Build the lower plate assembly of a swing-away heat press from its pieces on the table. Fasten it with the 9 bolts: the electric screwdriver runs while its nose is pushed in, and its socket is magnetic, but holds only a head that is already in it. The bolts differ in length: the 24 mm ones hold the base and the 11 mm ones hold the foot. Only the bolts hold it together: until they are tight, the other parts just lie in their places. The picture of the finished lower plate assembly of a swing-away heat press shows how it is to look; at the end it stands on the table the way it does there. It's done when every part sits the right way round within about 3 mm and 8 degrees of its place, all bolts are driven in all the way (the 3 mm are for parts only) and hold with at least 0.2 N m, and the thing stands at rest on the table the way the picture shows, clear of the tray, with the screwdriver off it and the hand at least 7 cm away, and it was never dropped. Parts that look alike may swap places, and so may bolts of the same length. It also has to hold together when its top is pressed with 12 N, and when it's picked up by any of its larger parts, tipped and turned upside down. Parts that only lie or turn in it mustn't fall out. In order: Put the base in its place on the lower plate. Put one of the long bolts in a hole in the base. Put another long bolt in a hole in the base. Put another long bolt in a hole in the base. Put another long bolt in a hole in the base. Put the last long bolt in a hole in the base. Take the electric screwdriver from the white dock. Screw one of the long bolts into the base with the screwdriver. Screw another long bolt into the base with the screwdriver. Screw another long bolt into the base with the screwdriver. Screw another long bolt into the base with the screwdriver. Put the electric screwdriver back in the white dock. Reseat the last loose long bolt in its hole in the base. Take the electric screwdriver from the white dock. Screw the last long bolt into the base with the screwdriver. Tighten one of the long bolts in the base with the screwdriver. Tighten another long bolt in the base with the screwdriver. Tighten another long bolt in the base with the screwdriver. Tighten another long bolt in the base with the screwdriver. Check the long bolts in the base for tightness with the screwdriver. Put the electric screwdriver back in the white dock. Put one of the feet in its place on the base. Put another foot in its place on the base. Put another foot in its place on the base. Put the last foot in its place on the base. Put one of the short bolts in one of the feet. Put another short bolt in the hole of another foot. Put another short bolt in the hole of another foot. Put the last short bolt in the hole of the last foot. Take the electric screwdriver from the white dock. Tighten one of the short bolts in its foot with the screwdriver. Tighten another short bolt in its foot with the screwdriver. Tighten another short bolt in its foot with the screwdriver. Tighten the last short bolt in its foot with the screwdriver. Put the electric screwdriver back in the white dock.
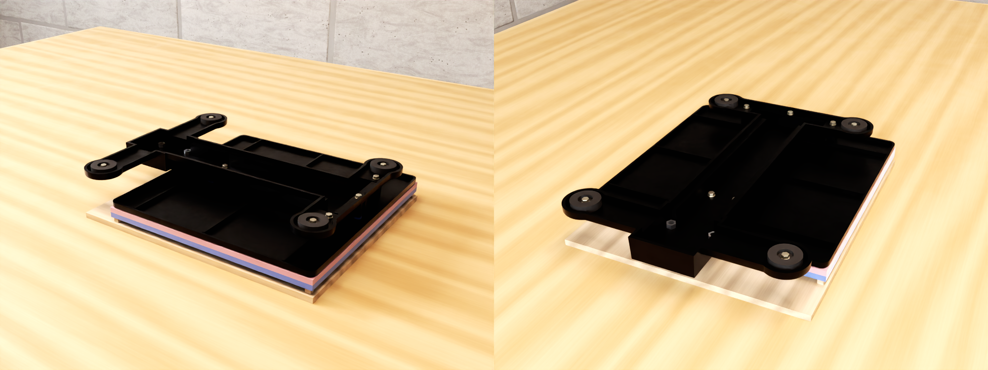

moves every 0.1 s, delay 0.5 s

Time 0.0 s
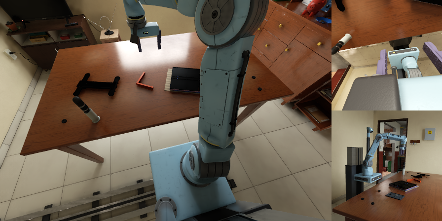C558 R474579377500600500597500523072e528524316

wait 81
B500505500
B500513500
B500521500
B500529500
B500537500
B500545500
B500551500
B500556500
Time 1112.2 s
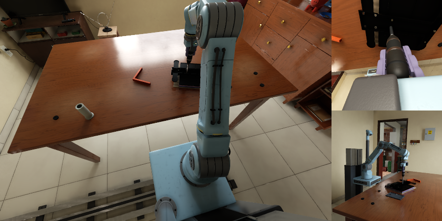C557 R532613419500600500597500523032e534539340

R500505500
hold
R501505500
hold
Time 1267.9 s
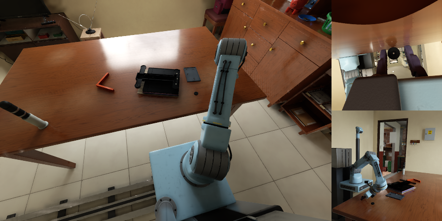C558 R602654384526567430594499535026e561571360

hold
hold
hold
hold
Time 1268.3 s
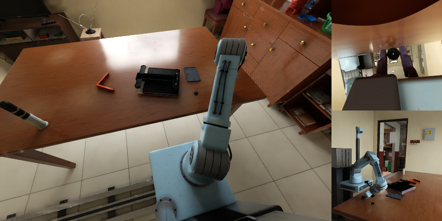C558 R602654384526567430594499535026e561571360

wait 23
R500497500
R500491500
R495485500502499501500
R488480500505499502500
R475482499512500505500
R460490499518500508500
R451495499522499509500
R449496500524499509500
R448495500525500510500
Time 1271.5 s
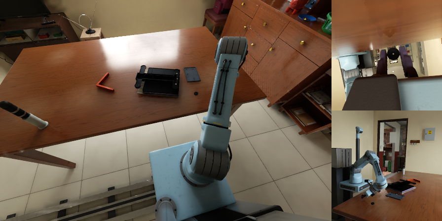C558 R600648384526569433594499535026e560565358

R448495501524500510500
R448495502524499510500
R448494501524499510500
R449493501523499510500
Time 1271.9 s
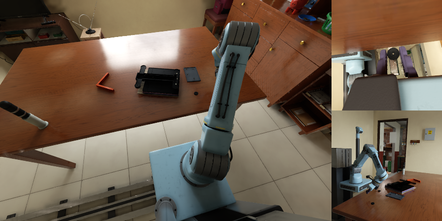C558 R583645384519586453593500537026e556547345

R449493501523499510500
R449493501524499510500
R449492500524499510500
R449492501524499511500
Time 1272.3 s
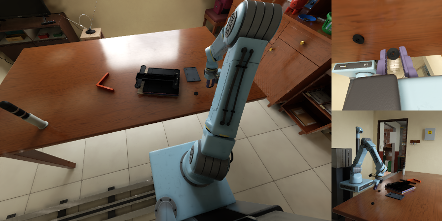C558 R561643385506599487593500537026e552534331

R449491501524499511500
R452493501522499510500
R455495501520499509500
R469500501514499507500
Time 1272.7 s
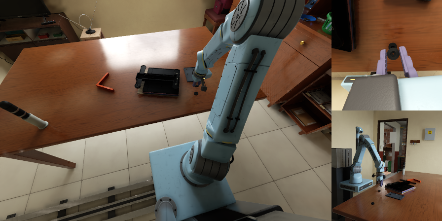C558 R536640385490596526592499539026e548527321

R486506500
R497509500502500501500
hold
R500502500
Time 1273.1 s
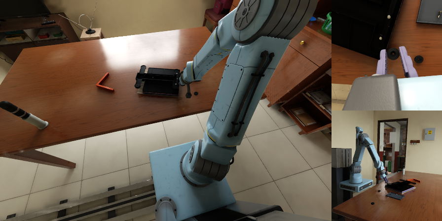C557 R517637385478582553592499540026e547526320

hold
hold
hold
hold
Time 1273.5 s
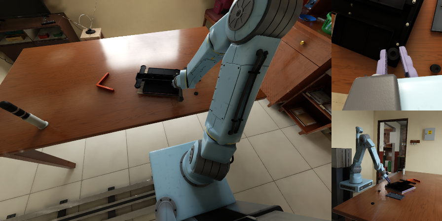C558 R512639385474576560592500540026e546528323

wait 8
R500501500
R499504500
R499506500
R499506500
R500504500
R500503500
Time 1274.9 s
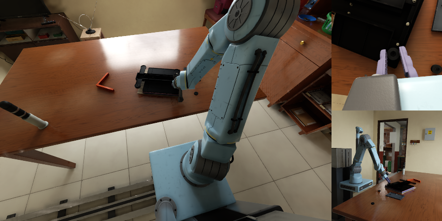C558 R512639385474576560592500540026e546528324

R500503500
hold
hold
hold
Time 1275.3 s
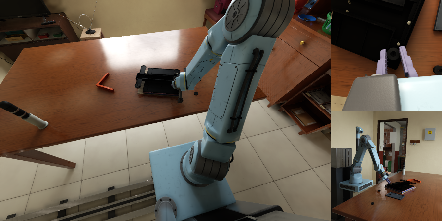C558 R511641385474576560592500540026e546529326

hold
hold
hold
hold
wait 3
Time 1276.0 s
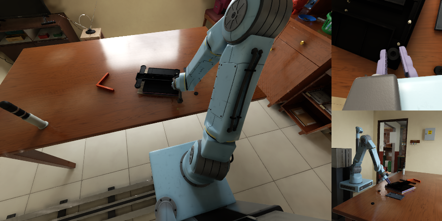C557 R511642386474576560592500540026e546530327

hold
R500501500500499500515
R500501500500499500507
hold
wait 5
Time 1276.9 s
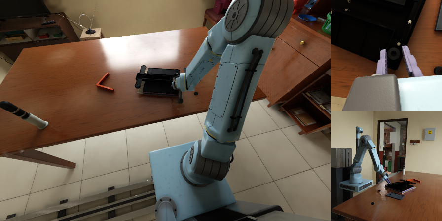C558 R511642386474575560591500541033e547530327

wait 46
R500499500
R499494500
R502489501498500500500
R510485504495499498500
R522489509490498495500
R535499513485496493500
R545506517482495491503
R549508518481495490500
